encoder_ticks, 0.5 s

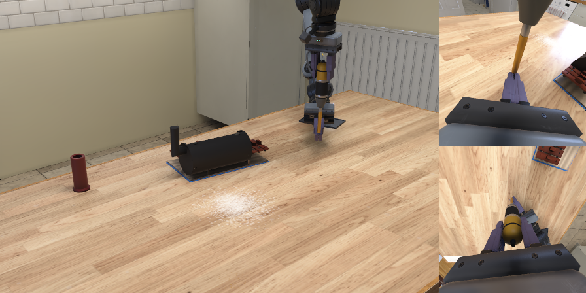R joints 83 6 -118 75 -55 4 56, 481 0 268, -3 11 -99, -96 -27 0, 35. L joints 21 13 -75 43 10 20 -145, 472 10 70, 59 -68 -43, -76 -65 -1, 1. Torso joints 666. Base. Camera 1435 -1183 647, -71 59 -38, 64 77 -1
2994,2115,702,2907,1425,2095,2684,35,2283,2199,1200,2541,2166,2278,394,1,666,0,0,2048

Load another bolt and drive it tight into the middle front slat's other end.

2995,2115,702,2906,1424,2096,2684,0,2283,2199,1200,2541,2166,2278,394,16,666,0,0,2048
